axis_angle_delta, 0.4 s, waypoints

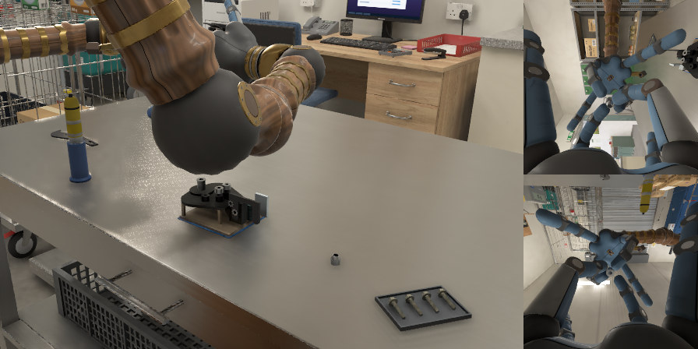R 610 64 300, -1 100 0, -71 -1 70, 25, tips 0 -22 179, 144 0 159, 0 22 179, -146 0 157. L 612 74 300, 0 -100 0, -71 0 -71, 13, tips 0 17 162, 140 0 163, 0 -16 162, -134 0 167. Base. Camera -150 -767 488, 71 59 -37, 64 -77 1

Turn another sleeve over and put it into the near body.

right position: 0.0 0.5 0.0; rotation: -0.07 0.07 -0.99 0.2; gripper: 2.5; thumb: 0.0 0.1 0.0; index: 0.2 0.0 -0.2; middle: 0.0 0.0 0.0
left position: 0.0 0.0 0.0; rotation: 0.33 0.94 -0.12 0.1; gripper: 1.1; thumb: 0.0 0.0 0.0; index: 0.0 0.0 0.0; middle: -0.1 0.2 -0.2; ring: 0.0 0.0 0.0
base: 0.0 0.0 0.0
